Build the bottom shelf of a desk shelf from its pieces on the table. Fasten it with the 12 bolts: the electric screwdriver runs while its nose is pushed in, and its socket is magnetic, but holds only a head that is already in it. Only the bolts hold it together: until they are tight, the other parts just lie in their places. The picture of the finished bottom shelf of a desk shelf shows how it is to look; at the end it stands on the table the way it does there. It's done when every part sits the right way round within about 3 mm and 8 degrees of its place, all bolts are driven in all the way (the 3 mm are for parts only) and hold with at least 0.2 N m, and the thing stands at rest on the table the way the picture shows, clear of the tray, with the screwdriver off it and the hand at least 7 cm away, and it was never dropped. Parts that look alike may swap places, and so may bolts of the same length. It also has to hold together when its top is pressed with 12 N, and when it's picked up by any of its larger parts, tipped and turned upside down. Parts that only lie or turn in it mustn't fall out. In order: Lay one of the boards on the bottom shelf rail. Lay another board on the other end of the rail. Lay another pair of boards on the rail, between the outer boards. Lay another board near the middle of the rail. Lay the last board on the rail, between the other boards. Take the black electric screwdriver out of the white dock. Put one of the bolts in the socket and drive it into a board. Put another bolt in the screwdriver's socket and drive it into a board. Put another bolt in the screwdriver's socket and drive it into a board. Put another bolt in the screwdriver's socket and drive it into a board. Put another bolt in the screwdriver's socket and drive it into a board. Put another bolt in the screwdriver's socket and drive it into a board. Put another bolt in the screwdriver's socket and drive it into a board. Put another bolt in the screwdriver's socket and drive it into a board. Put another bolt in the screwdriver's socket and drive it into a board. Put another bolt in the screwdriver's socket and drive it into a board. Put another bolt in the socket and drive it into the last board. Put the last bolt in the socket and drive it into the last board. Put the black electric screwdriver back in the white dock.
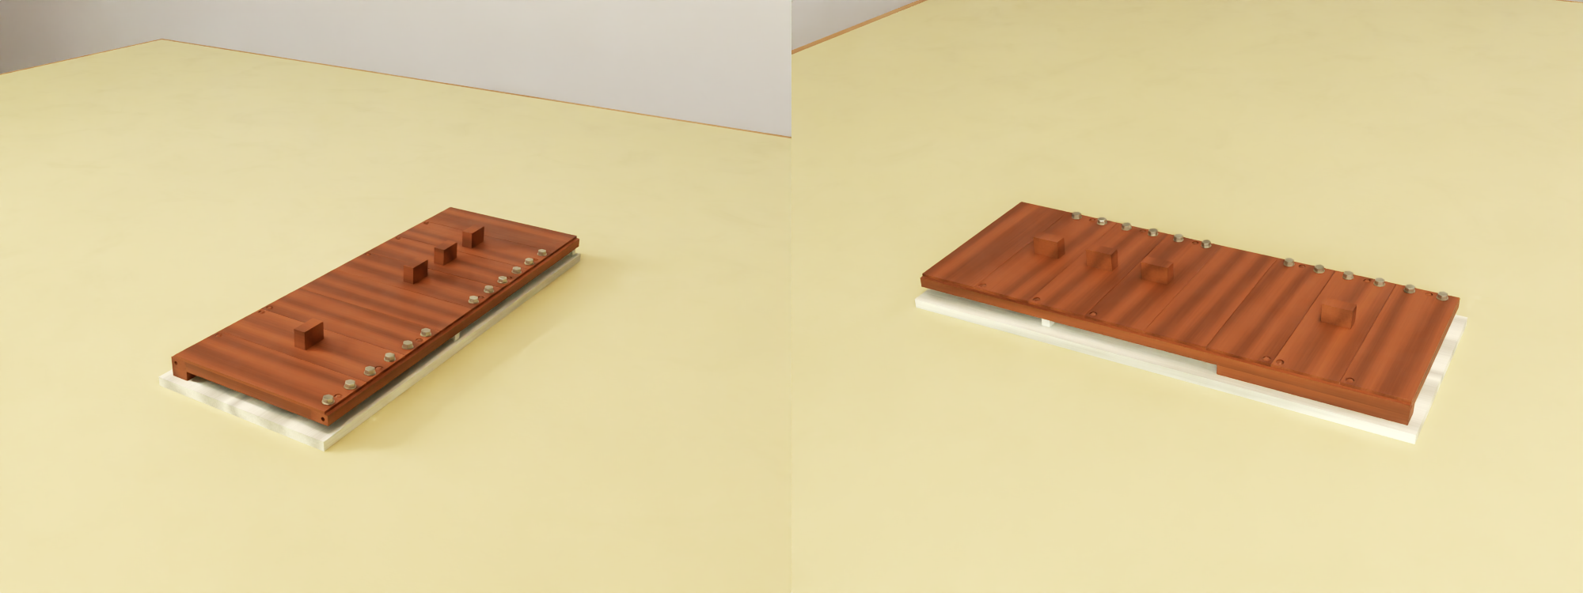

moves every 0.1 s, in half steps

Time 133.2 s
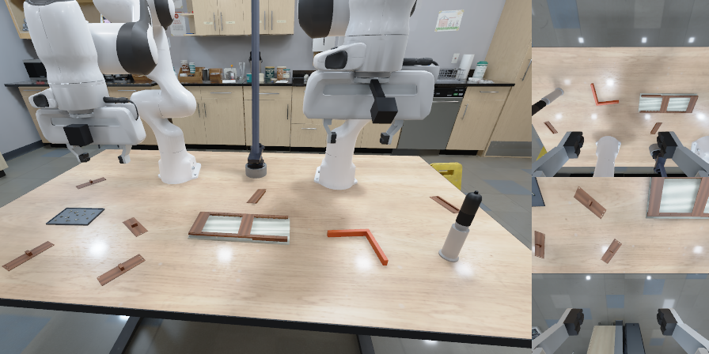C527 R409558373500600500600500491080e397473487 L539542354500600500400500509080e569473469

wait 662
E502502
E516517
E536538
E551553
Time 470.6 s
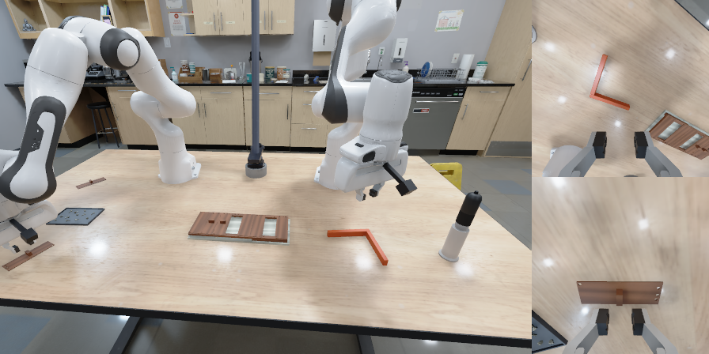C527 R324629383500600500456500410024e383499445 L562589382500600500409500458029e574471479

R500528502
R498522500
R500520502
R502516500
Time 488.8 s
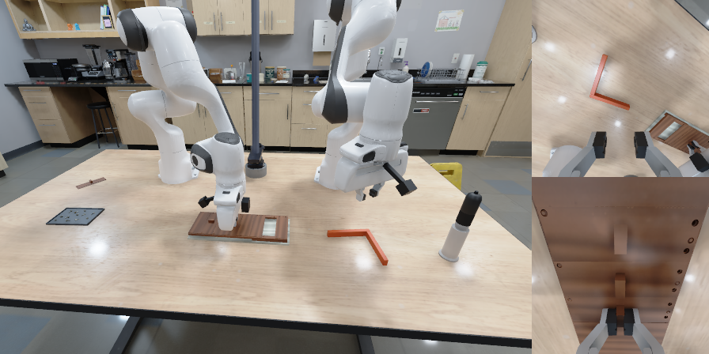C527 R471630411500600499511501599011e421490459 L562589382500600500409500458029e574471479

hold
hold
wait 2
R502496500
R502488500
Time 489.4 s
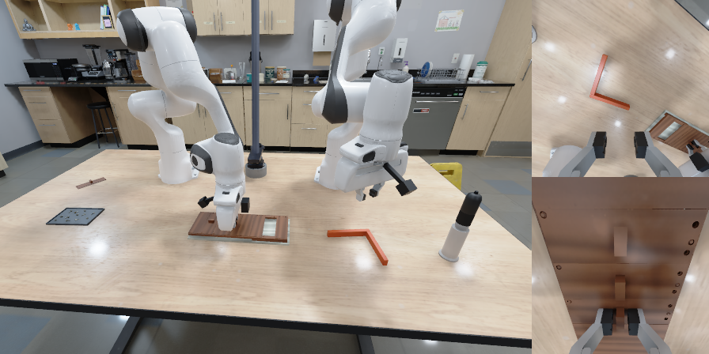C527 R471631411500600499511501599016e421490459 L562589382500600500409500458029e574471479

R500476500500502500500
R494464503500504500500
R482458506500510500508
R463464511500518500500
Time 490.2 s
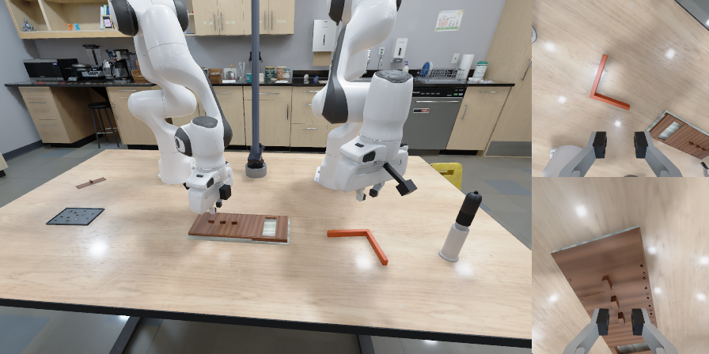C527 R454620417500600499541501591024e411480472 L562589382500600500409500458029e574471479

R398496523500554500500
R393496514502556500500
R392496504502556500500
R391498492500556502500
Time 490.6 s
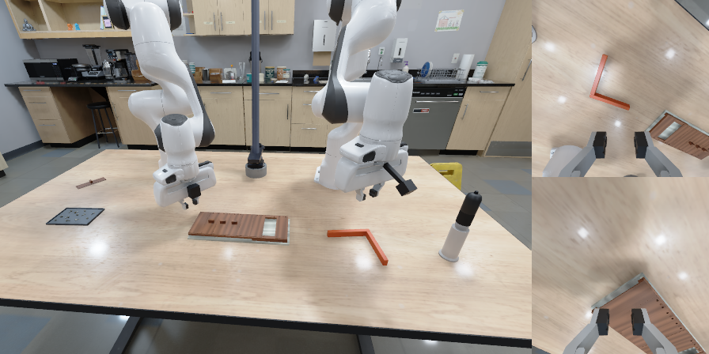C527 R432619420500600500574500567024e405476479 L562589382500600500409500458029e574471479

R392500486500554502500
R392500482502554502500
R392500484502554500500
R394500485500554500500
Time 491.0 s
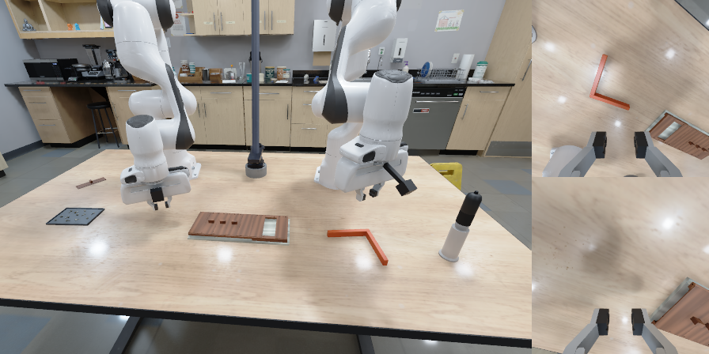C527 R409619417500600500595500532024e399475479 L562589382500600500409500458029e574471479

R397498491500556502500
R398498499500558502500
R396498505500558502500
R393498514500558502500
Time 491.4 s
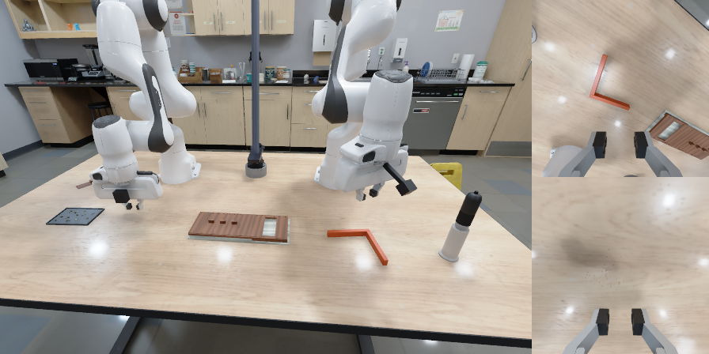C527 R387619417500600500600500490024e393475480 L562589382500600500409500458029e574471479

R394496524500558502500
R397498535500558500500
R402498545500556500500
R406500555500556502500
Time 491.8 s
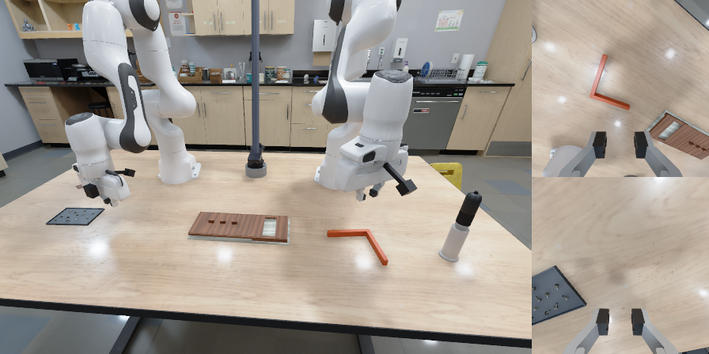C527 R365618424501600500586500449024e388474483 L562589382500600500409500458029e574471479

R411500558500556502500
R411500560500554502500
R411500564500554500500
R414500566500554500500
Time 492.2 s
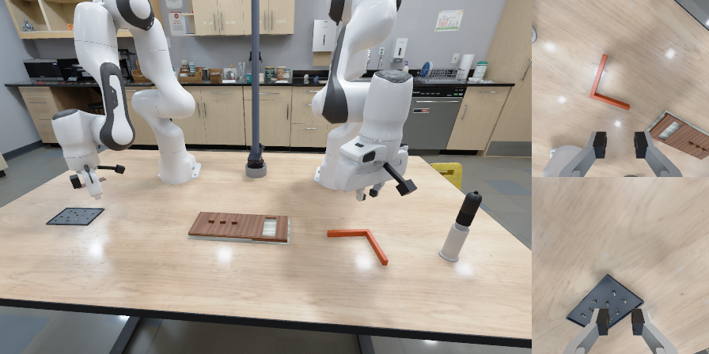C527 R346618437500600500559500419024e383474487 L562589382500600500409500458029e574471479

R416500568500554502500
R416500566502554502500
R415500564502554500500
R415500560500554500500
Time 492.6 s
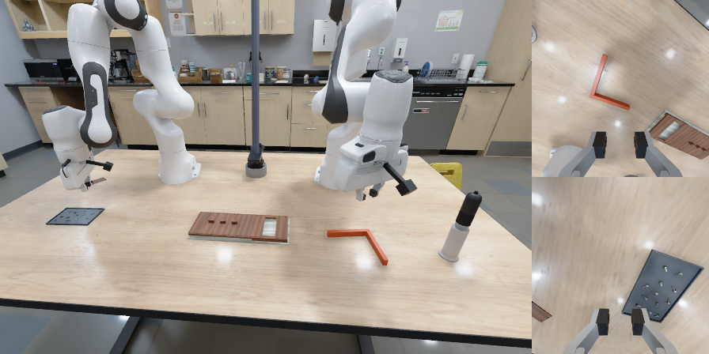C527 R328618451501600500522500403024e378474490 L562589382500600500409500458029e574471479

R415498564500554502500
R420498569502554502500
R429498579502556500500
R440498588500556500500
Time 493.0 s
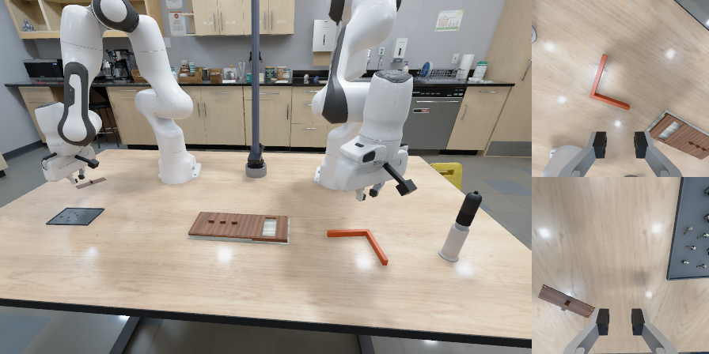C527 R312617466501600500482500402024e374475490 L562589382500600500409500458029e574471479

R450498593500554502500
R464498592500552502500
R473500583500546502500
R478506570502536500500
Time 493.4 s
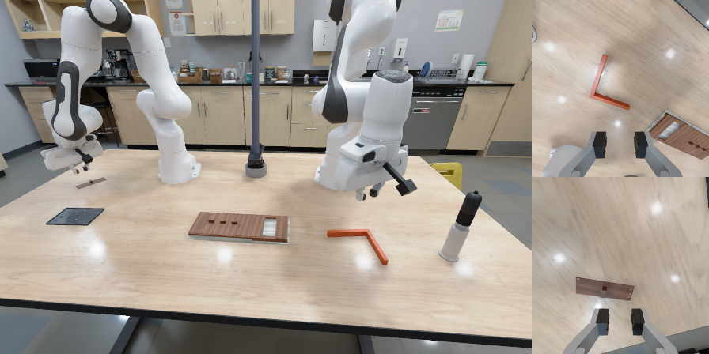C527 R303617485500600499446499416024e371475493 L562589382500600500409500458029e574471479

R483516552502526500500e478512474
R489530531502516500500
R497534514502508500500
R501530506
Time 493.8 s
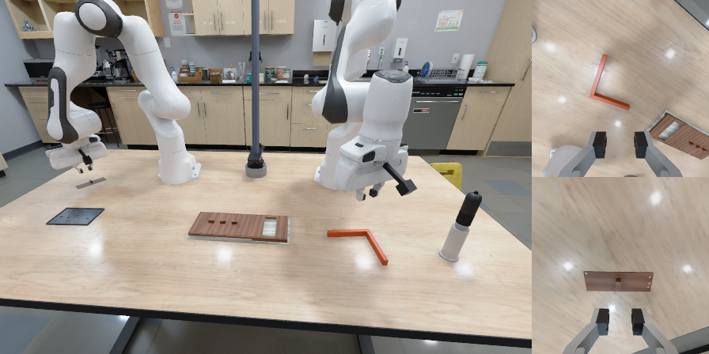C527 R301622493501600500435500424024e365479486 L562589382500600500409500458029e574471479

R500516502500500502500
R500508500
hold
hold
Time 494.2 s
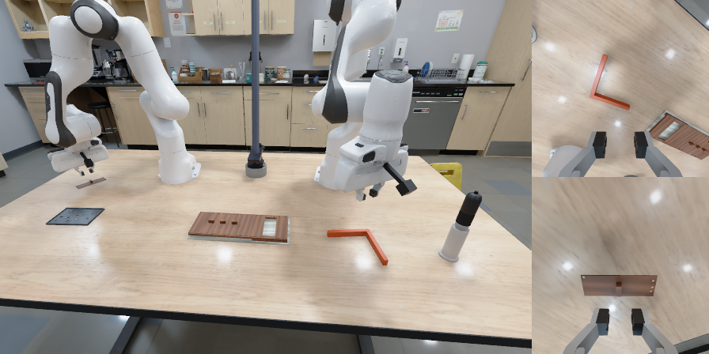C527 R301624493500600500435500424024e363480485 L562589382500600500409500458029e574471479

hold
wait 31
R500502500
R502506502
R502514504
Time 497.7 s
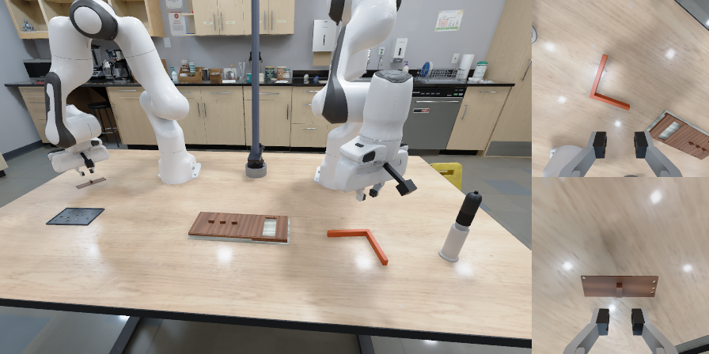C527 R301625493500600500435500424024e362481484 L562589382500600500409500458029e574471479

R500526502
R500534502
R500532500500502500500
R500526500
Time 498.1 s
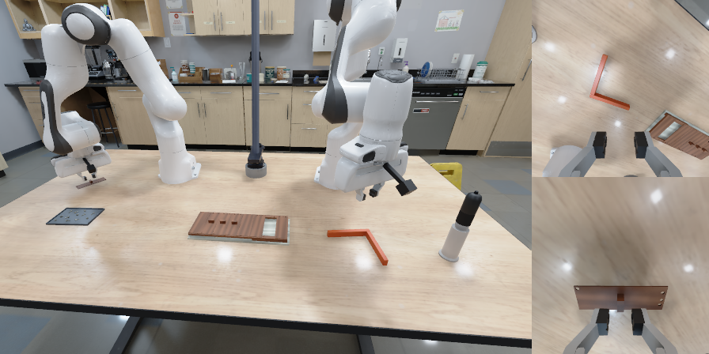C527 R301631493500600500434500425024e356485482 L562589382500600500409500458029e574471479

R500522500
R500518502
R500514500
R500508500
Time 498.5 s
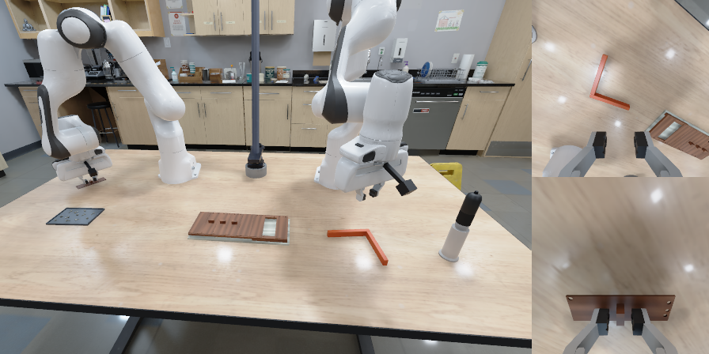C527 R301635493500600500434500425024e352487480 L562589382500600500409500458029e574471479

R500504500
hold
hold
R500500500500500500476
hold
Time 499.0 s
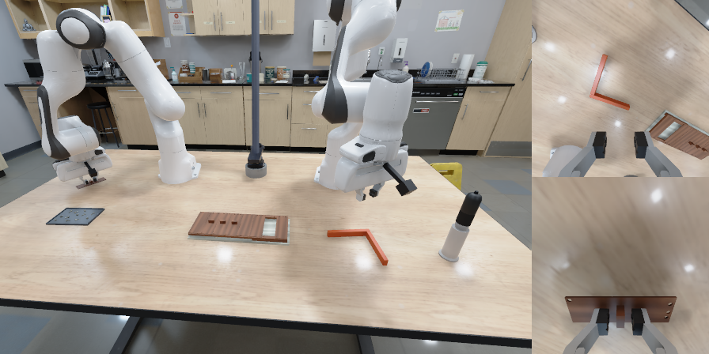C527 R301635493500600500434500425020e352488480 L562589382500600500409500458029e574471479

hold
hold
hold
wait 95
R500498500 L500500500500500500540
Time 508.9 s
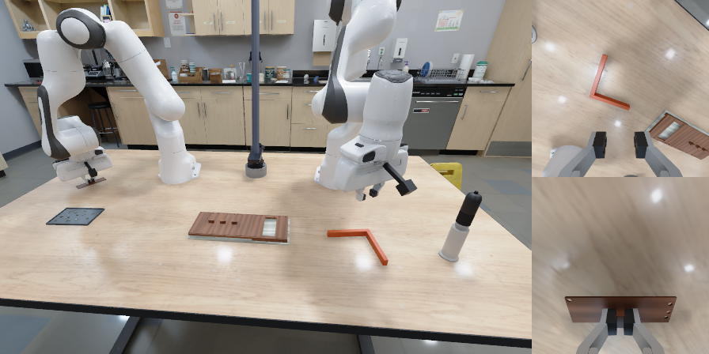C527 R301635493500600500434500425007e352488480 L562589382500600500409500458029e574471479

R500492500 L506494499500504500500
R500482498 L512488499498510502500
R500468496500498500500 L524474498497520506500
R501456494500496500500 L534462501497530508500
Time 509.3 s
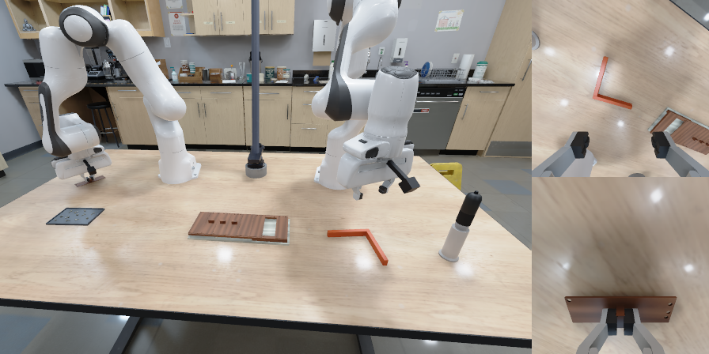C527 R301632493500600500434500424007e355485481 L564587382498600499406497465069e575471482

R508454479500490500500 L552448497495542512500
R513460461500482500500 L566442496491554515500
R519474438500472498500 L580444495487560517500
R525486419500462498500 L588452496485562517500
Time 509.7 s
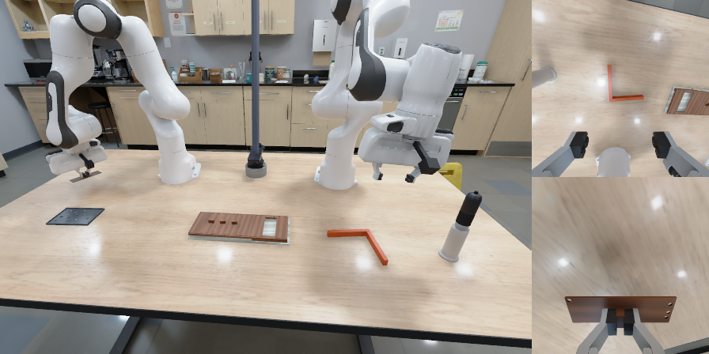C527 R303623485500600500445500417007e365479484 L578575381486599495401486503069e580471490

R532494407500454500500 L598468499483564518500
R538494404500450500500 L604476501479564516500
R552494409498450498500 L608488500477562514500
R567494414498448498500 L608494496475560514500
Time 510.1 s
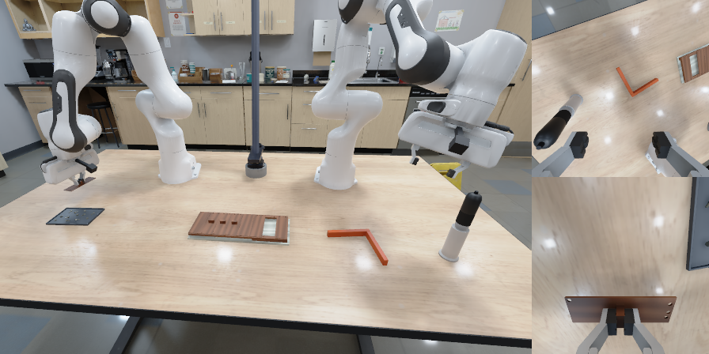C527 R312622466501600501477501403007e371478482 L599569381471595492416479550069e585472491

R579494423498448500500 L606500497475560512500
R588496432498450498500 L606504497471558511500
R593498443498450498500 L602510497471554511500
R598498449498450498500 L596514497471550511500
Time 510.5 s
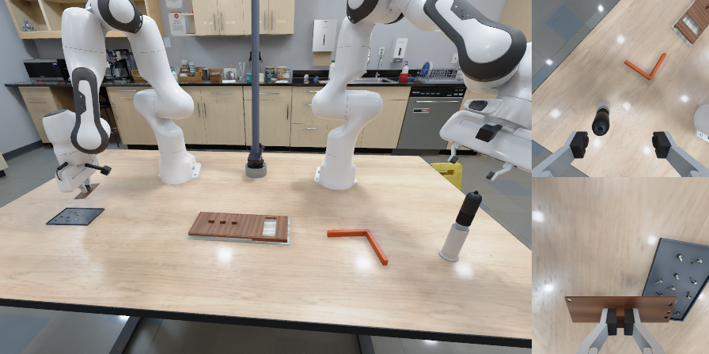C527 R330622451501600500515500401007e377476484 L621570381458590488448487584069e587472480

R598498451498452498500 L576520497475542508500
R596498449498452498500 L558526497478532506500
R596498449500452498500 L530534495486520505500
R600498447498452498500 L508538497492510503500
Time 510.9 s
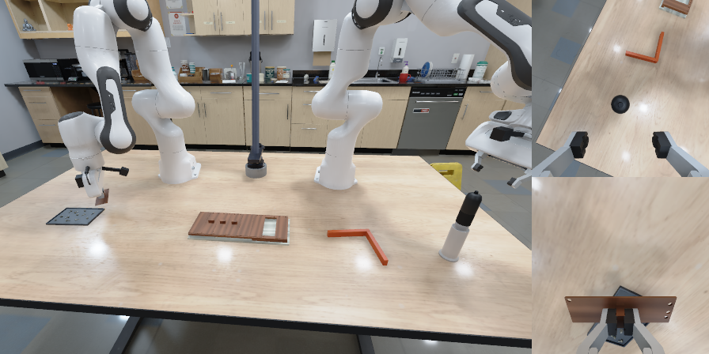C527 R350622440501600500549499413007e383474484 L634575380450585486472499596069e586476464

R602498447498452496500 L494534497
R602500447498452498500 L494524499
R600500449500452498500 L496512498
R598500453500450498500 L498504500500500500500
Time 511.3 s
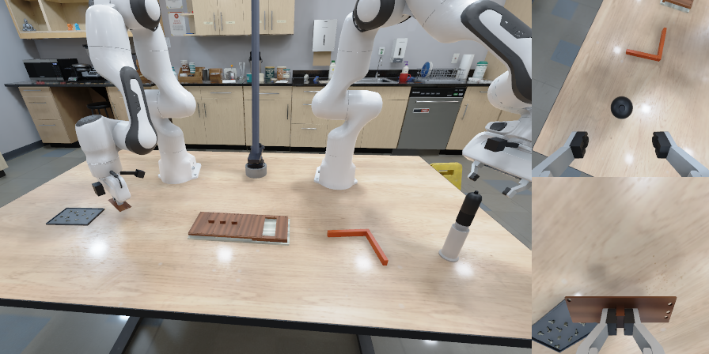C527 R372622429502600500576498435007e389475481 L633581380449585486473500596069e585477460

R596498453498450498500
R596498453498450498500 L500500500
R599498459498450498500
R601498467498450498500
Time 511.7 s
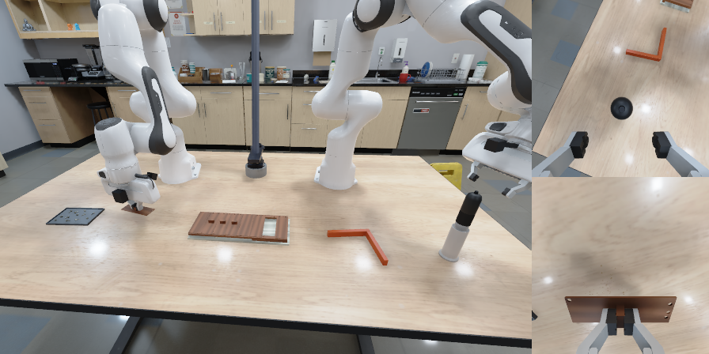C527 R392622419503600500595497468007e395476478 L633581380449585486473500596069e585477460

R604498477496450498500
R607498484496448498500
R610498494498448498500
R613496502498450498500
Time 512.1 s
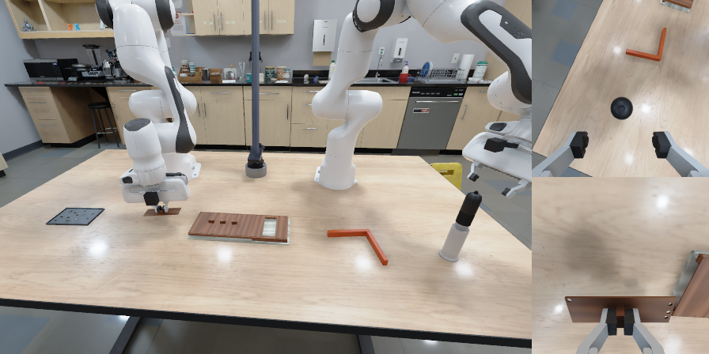C527 R415621416503600499600497506007e401477476 L633581380449585486473500596069e585477460

R611494510498450496500
R610494518498450498500
R607494525498450498500
R605494525498452498500
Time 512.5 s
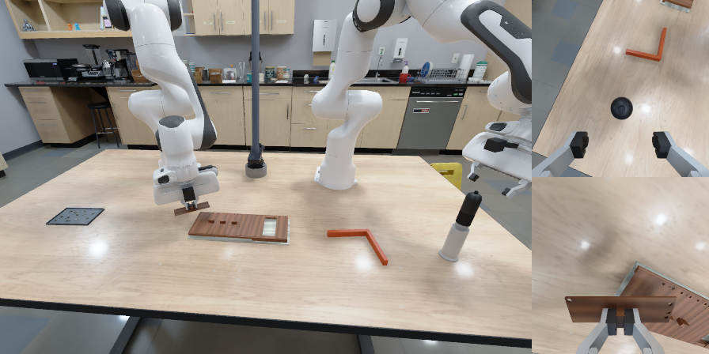C527 R438620420504600499591496542007e407477476 L633581380449585486473500596069e585477460

R604496517498452498500
R607498509498450498500
R606498499496448498500
R605498489496450498500
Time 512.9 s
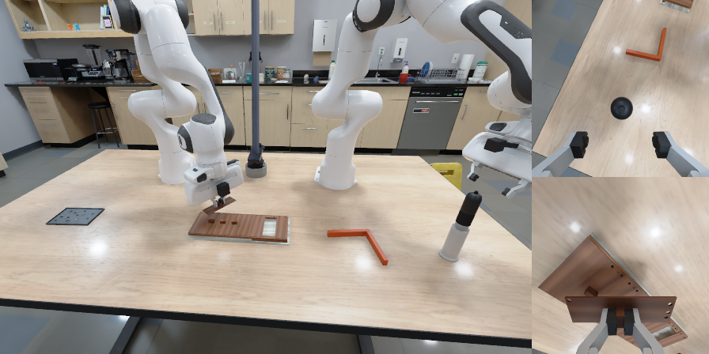C527 R461619422505600499569497572007e413479474 L633581380449585486473500596069e585477460

R604498477498450498500
R603498467498452498500
R601498459496452498500
R599496457496454496500
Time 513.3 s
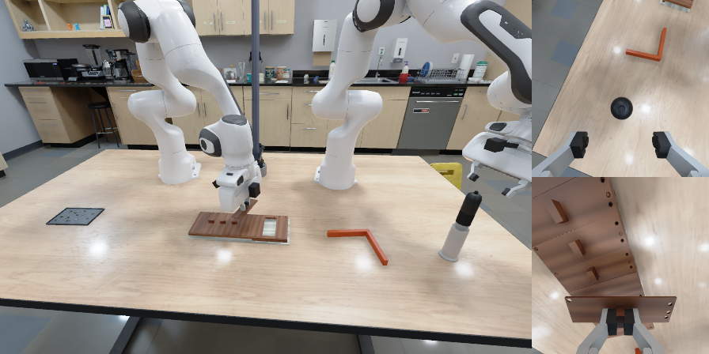C527 R483619416505600499538498592007e419485466 L633581380449585486473500596069e585477460

R587498460496460496500
R573502465496468498500
R550514475498478498500
R527524484498486498500
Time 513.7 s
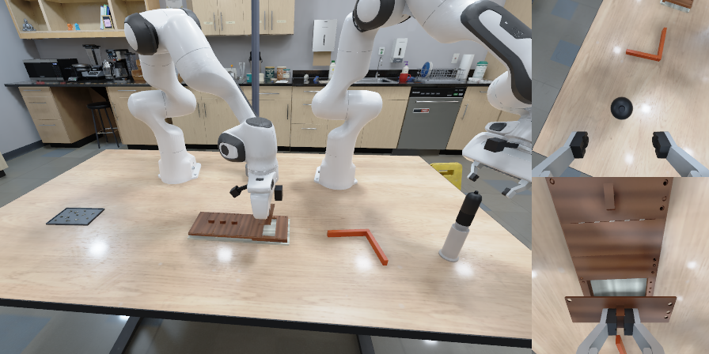C527 R499620409506600499514500599007e425492459 L633581380449585486473500596069e585477460

R509528491
R502522498
R500512500500500500500
hold
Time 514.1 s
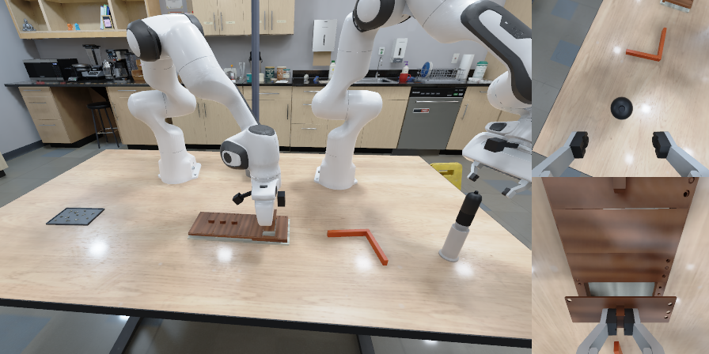C527 R500624408507600499511500599007e427495456 L633581380449585486473500596069e585477460

hold
R498500498
hold
hold
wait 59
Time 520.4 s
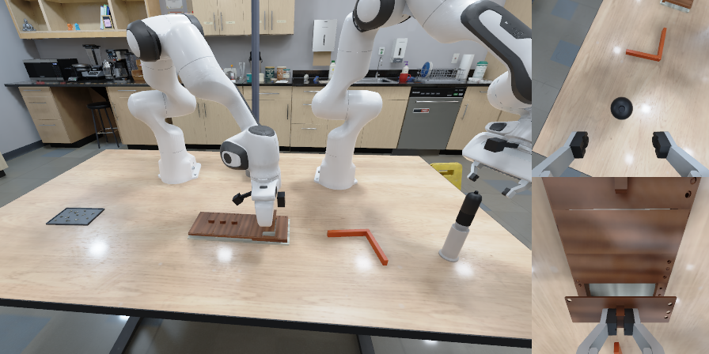C527 R500625408507600499511500599007e427496456 L633581380449585486473500596069e585477460

R500506502 L496506500
R502514502 L492512499
R502520500 L484526497
R502520498 L478534498500500500486
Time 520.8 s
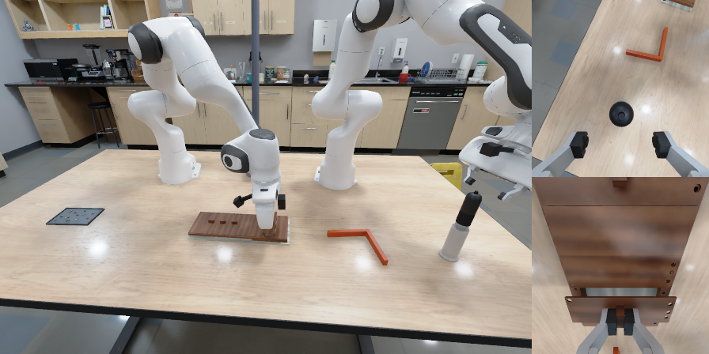C527 R500627408507600499511500599007e428497455 L630584379449585486473500596069e585477459

R500518498 L478536498
R500512500 L482528496
R500504500 L486524497
R502504500 L488522497
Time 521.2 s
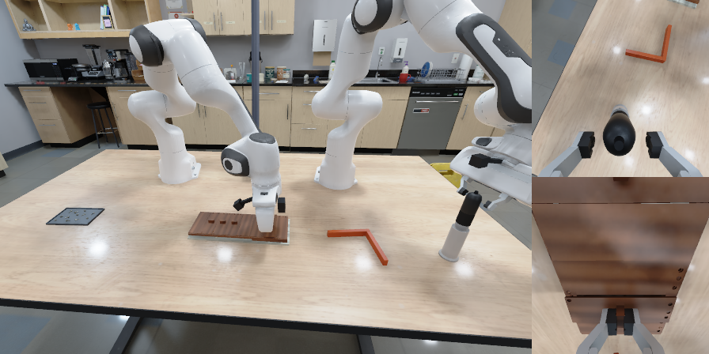C527 R500630408507600499511500599007e429499454 L627591379449585486473500596055e584478456

R500504500 L490518497
R500502500500500502500 L490514497500500500460
R498502500500500504500 L494508499500500500460
R498502502500500504500e511500507 L498504498500500500460
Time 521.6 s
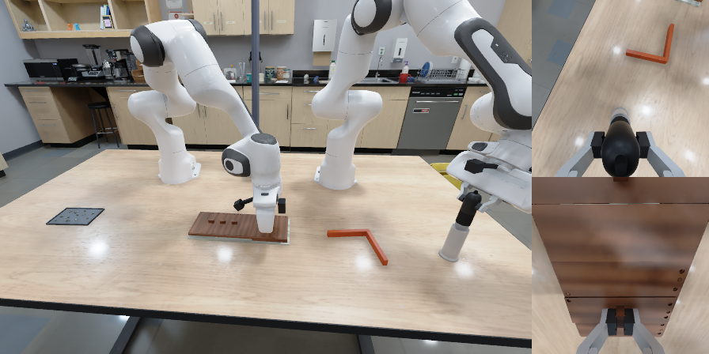C527 R500630408505600499511500599007e429499454 L625593378449585486473500596033e583479455

R498502502501500506500
R498502500501500508500
R498502500501500506500
R498502500500500504500
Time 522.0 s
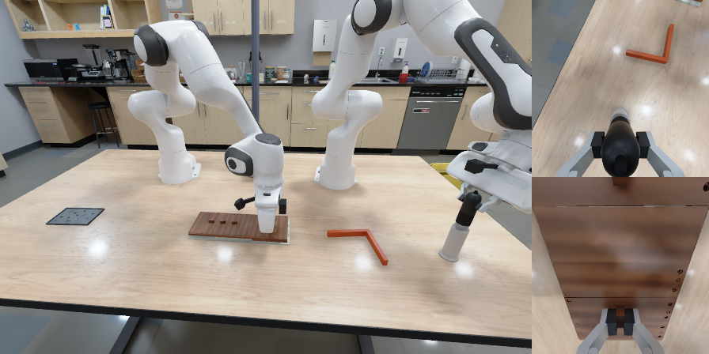C527 R500630408501600500511500599007e431499456 L625593378449585486473500596033e583479455

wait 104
R500502500
hold
hold
hold
R500504500
hold
hold
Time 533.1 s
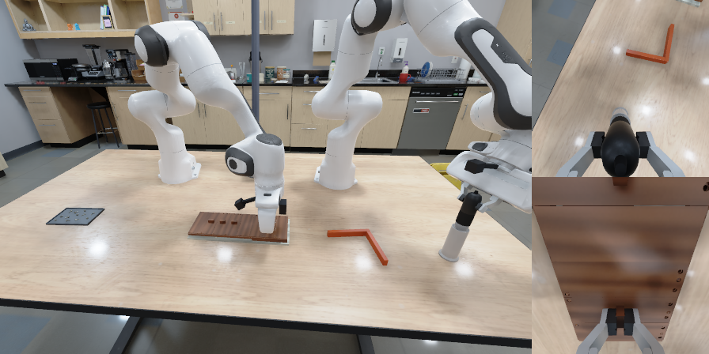C527 R500631408500600500511500599007e431499455 L625593378449585486473500596033e583479455

hold
R500502502
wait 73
R500502500500500500514
R500502500500500500509
hold
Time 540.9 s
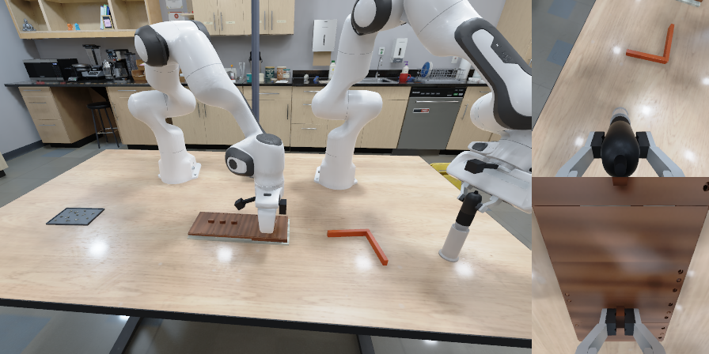C527 R500631408500600500511500599015e432499456 L625593378449585486473500596033e583479455

hold
hold
hold
R502496500
R502490500
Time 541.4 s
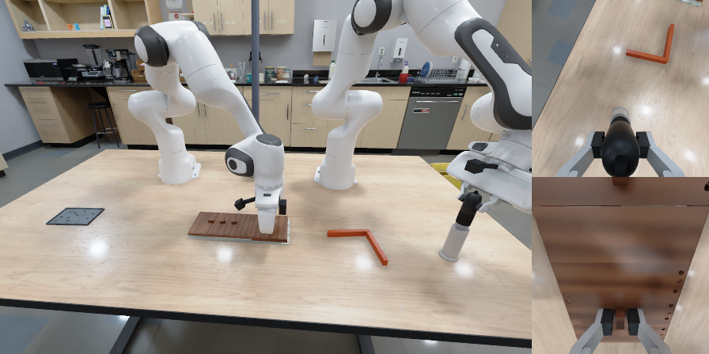C527 R500631408500600500511500599016e432499456 L625593378449585486473500596033e583479455

R498478500
R492464501500502500500
R480456502500506500494
R462462503500512500500
